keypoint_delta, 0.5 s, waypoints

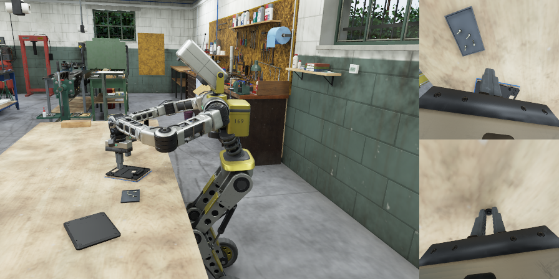R -476 621 1807, 0 100 0, -49 0 -87, 15. L -393 521 1348, 0 100 0, -96 0 29, 0. Base. Camera 1395, 1 28 96, 100 -2 0

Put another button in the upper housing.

R501484501497501494503501504 L500500500496500501504500499 B500500500
